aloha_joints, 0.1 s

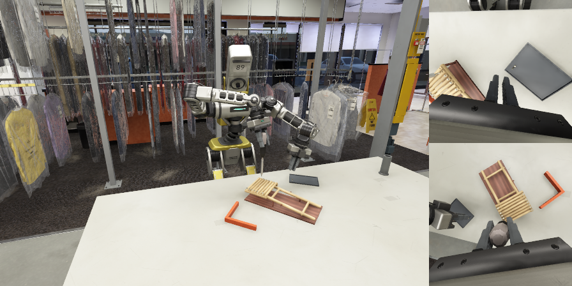R joints 118 20 -106 100 97 -67 54, 474 -1 247, 35 17 -92, 42 -91 0, 28. L joints 50 42 -46 101 -104 97 -142, 445 177 85, -1 -28 -96, 14 95 -28, 10. Torso joints 349. Base. Camera 1436 -471 630, -92 22 -34, 24 97 -2
[0.868, 0.738, -0.801, 1.768, -1.819, 1.697, -2.476, 0.09, 2.068, 0.351, -1.845, 1.741, 1.694, -1.165, 0.944, 0.25, 0.349, 0.000, 0.000, 0.000]

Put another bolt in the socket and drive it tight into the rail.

[0.947, 0.731, -0.941, 1.781, -1.890, 1.735, -2.631, 0.09, 2.071, 0.355, -1.844, 1.745, 1.695, -1.167, 0.943, 0.00, 0.349, 0.000, 0.000, 0.000]
